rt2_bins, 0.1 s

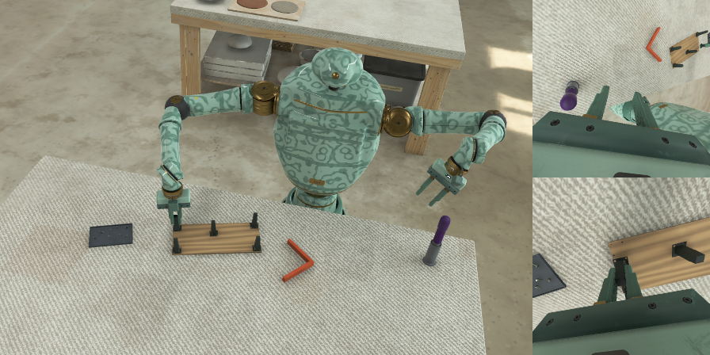R 483 -450 70, 3 6 -100, -31 95 5, 15. L 388 357 306, 15 -44 -89, -33 -87 37, 42. Base. Camera 1770 53 1441, -75 -12 -65, -21 98 7

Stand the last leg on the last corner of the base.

0 125 127 127 127 128 128 255 128 128 128 128 128 128 158 128 128 128
